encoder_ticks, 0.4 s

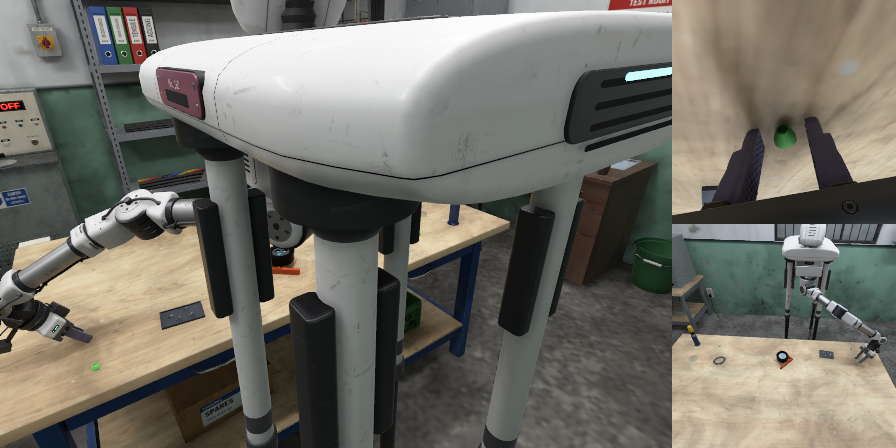R joints -33 86 -122 50 -89 92 -30, 668 419 17, 22 -51 -83, 92 40 0, 36. Torso joints 674. Base. Camera -355 295 678, 76 -50 -42, -56 -83 -2
1677,3032,656,2622,1035,3098,1709,36,674,0,0,2048

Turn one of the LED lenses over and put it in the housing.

1717,3049,674,2676,1041,3071,1720,36,674,0,0,2048
